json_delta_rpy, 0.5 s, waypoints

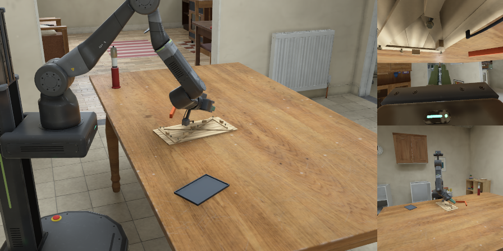R 640 164 825, 57 69 -46, -78 62 -4, 6. Base. Camera 490 -1420 1420, 3 92 -39, 100 -3 0

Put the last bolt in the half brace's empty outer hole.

{"arm": {"position": {"x": 0.6, "y": 6.7, "z": -23.9}, "rotation": {"roll": 1.9, "pitch": 0.9, "yaw": -1.0}, "grip": 0.00}, "base": {"forward": 0.1, "left": -0.1, "turn_left": 0.0}}
